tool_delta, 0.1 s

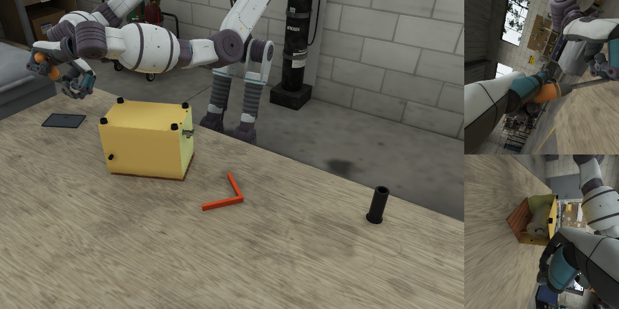R -545 649 1232, -25 61 -75, 95 0 -32, 0, tips 24 50 133, 28 65 135, 9 55 86. L -599 529 1111, -61 74 -28, 72 37 -59, 0, tips 86 -117 98, 31 -39 87, 7 -41 72. Base. Camera 856, 0 58 81, 100 0 0

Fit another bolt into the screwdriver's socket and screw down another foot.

R499501500504499500501t500502499i500498499m500500499 L500500499500501500500t498499501i501500494m500495497 B500500500
